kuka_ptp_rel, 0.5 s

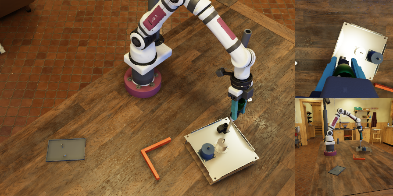R joints -6 23 98 -17 53 -2, 454 38 956, 23 -2 -97, -7 -100 0, 34. Camera 673 -657 1880, -42 44 -79, 70 71 2

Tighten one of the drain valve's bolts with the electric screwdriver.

PTP_REL {A1 0.00, A2 0.11, A3 0.11, A4 0.07, A5 -0.27, A6 0.10}
GRIP(23.4)
